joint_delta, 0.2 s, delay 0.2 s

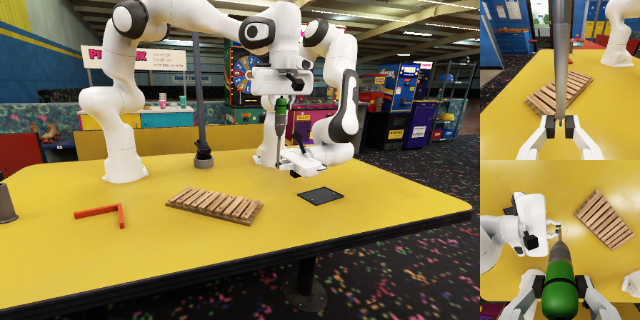R joints 42 23 15 88 -6 70 57, 454 186 337, -1 1 -100, 1 -100 -1, 36. L joints -50 31 44 144 72 66 18, 455 196 134, 0 -99 -11, -100 0 0, 11. Camera 1155 -174 401, -91 29 -30, 30 95 1

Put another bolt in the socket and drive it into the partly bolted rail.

R500496500495501507500464 L489481470478411543536500
